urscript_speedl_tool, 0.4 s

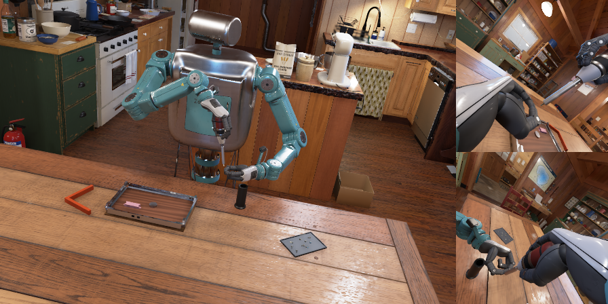R 47 590 1351, 16 98 -10, 63 -18 -76, 26, tips 15 25 124, 23 66 125, 6 65 124. L 69 731 1334, -99 3 12, 12 7 99, 0, tips 18 -40 106, 19 -50 107, 7 -45 64. Base. Camera 911, 5 44 90, 99 -12 0

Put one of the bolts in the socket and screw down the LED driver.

speedl(in_tool([0.000, 0.000, 0.000, 0.00, 0.00, 0.00]), a=5) # right
rq_move(226) # right
set_thumb([0.000, 0.000, 0.000]) # right
set_index([0.000, 0.000, 0.000]) # right
set_middle([0.000, 0.000, 0.000]) # right
speedl(in_tool([0.000, 0.000, 0.000, 0.00, 0.00, 0.00]), a=5) # left
rq_move(255) # left
set_thumb([0.000, 0.000, 0.000]) # left
set_index([0.000, 0.000, 0.000]) # left
set_middle([0.000, 0.000, 0.000]) # left
set_base([-0.017, -0.062, 0.001])
